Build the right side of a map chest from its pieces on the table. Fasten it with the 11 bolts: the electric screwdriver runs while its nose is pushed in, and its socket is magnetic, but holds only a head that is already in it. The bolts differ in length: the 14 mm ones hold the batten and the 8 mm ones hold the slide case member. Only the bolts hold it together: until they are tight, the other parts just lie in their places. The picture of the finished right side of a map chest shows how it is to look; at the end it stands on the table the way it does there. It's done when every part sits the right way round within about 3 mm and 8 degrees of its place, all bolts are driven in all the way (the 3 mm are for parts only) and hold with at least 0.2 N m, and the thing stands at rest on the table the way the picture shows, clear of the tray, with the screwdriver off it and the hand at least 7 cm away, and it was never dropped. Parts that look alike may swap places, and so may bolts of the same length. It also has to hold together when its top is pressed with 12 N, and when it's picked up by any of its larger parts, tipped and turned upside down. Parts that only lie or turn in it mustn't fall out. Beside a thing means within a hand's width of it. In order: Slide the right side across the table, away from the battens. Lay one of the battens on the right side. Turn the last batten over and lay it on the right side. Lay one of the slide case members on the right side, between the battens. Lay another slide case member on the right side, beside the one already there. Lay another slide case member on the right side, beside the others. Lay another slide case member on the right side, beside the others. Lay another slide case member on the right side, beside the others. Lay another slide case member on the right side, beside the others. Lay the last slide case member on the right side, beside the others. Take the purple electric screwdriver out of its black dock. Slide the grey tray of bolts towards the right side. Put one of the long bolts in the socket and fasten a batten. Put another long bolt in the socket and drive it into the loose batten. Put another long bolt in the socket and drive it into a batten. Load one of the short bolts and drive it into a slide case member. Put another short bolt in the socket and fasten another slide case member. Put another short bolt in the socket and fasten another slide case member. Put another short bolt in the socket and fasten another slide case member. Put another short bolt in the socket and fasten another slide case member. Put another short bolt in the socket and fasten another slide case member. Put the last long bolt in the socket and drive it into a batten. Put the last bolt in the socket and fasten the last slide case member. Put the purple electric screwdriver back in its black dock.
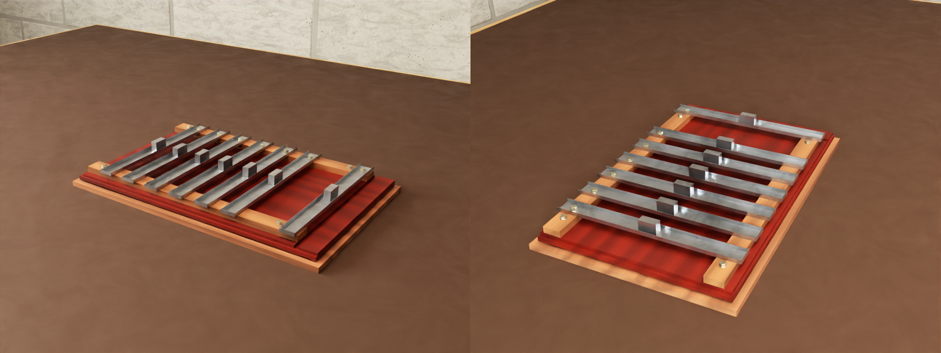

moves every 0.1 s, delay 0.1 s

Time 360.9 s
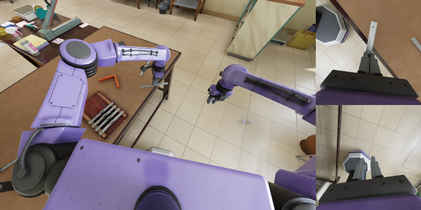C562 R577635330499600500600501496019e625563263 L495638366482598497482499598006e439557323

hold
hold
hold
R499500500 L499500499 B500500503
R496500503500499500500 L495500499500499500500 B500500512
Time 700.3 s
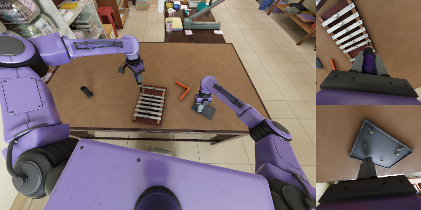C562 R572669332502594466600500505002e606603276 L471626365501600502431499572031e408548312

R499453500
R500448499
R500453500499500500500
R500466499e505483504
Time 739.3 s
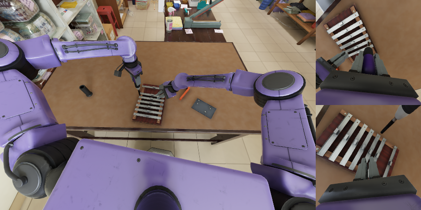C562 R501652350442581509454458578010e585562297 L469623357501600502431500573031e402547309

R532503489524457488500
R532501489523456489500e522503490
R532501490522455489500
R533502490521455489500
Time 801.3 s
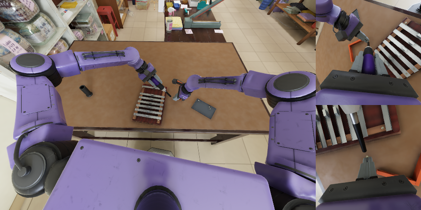C562 R530662352463593509524500597002e591560294 L502630358561578486424553463031e406561315

R493493500
R492491500
R492491501
R493492501
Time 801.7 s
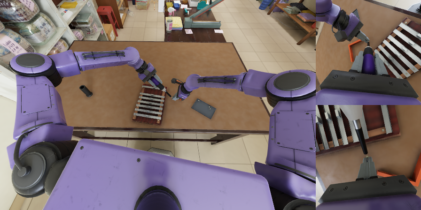C562 R528660352463593509524500597002e590559294 L502630358561578486424553463031e406561315

R495494501
R497496501
R498498501
L500499499
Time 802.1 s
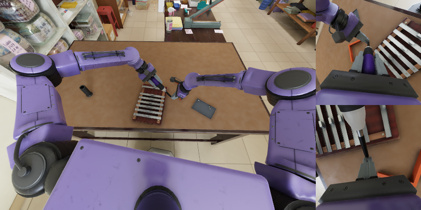C562 R526658352463593509524500597002e589557294 L502630358561578486424553463031e406561315

R498499501
R498500500
R498499499e502504500
R498499498
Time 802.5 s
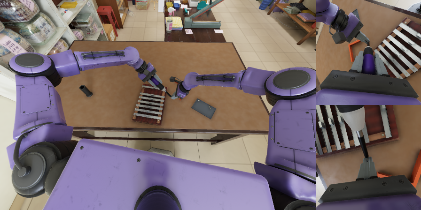C562 R526658352463593509524500597002e588557295 L502629358561578487424553463031e406561315

R500498497
R501497497
R502496499
R502497500
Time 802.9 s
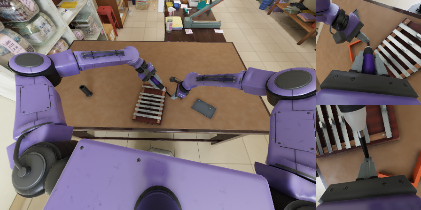C562 R526658352464593509524500597002e589557294 L502629358561578486424553463031e406561315

R502497502
R501499503
R499500503
R498501502 L500500499500500501500
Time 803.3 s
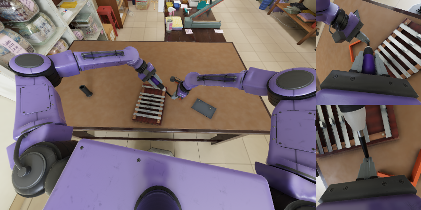C562 R527657352463593509524500597002e590557294 L502629358562577486425554463031e406562315

R497501500
R498501498
R498500496
R499498496
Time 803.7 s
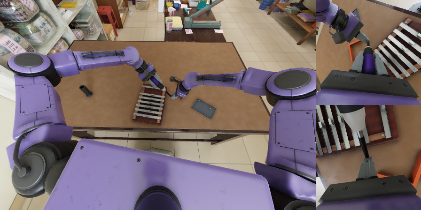C562 R526658352463593509524500597002e589558294 L502629358561578487424553463031e406561315

R500498498
R500498500 L501499500501501499500
L501500500508509497500
R498498501 L501500500517520495500
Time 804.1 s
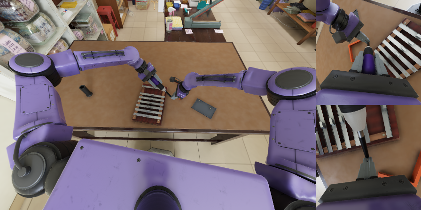C562 R526658352464593509524500597002e589557294 L502629358561578486424553463031e406561315

L501500500526532493500e495515499
L502500500533540492500
L502500500536545490500
L501500500537546490500
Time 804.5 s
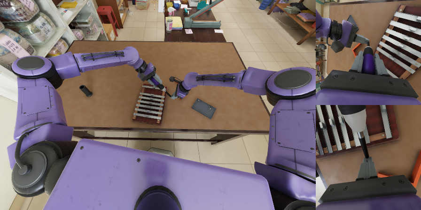C562 R526658352464593509524500597002e589557294 L502629358562578487422562499031e405565315

R499499500 L501500500535542491500e496518498
L501500500530536492500
L501500500520524494500
L501499500511513497500
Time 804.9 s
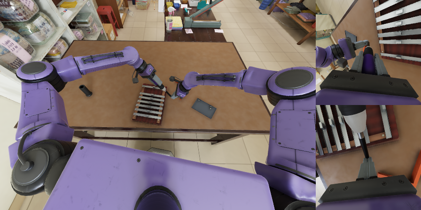C562 R526656352464593509524500597001e589556294 L502628358562577486441558557031e404568314

hold
hold
hold
hold
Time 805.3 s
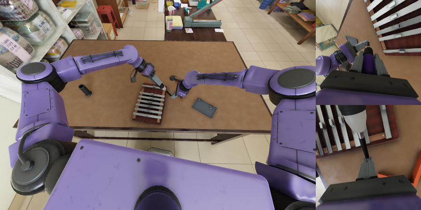C562 R526655352463593509524500597002e589556294 L502627358563577486450553568031e403569314

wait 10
R499500500500500500515
R499500500500500500509
hold
R500499499 L501499500500500499500
hold
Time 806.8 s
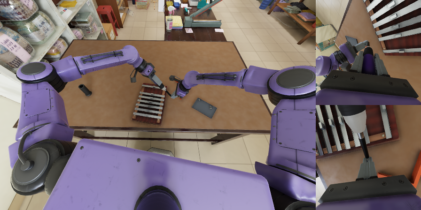C562 R525656352464593509524500597009e589556294 L502627358563577486450553568031e403569314

hold
hold
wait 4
R502501499 L499497500
R504503499 L498495500
